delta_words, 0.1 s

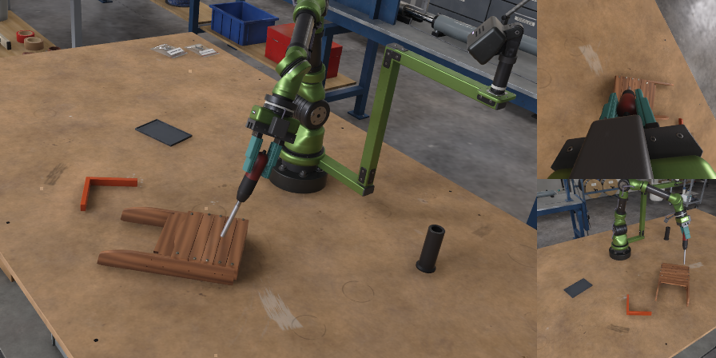R 54 670 1172, -24 89 -40, -92 -33 -19, 31. Camera 1696, 6 51 86, 99 -11 0

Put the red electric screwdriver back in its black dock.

R right 42 up 6 away 15 tipnear 1 ccw 6 tipright 3 close 31
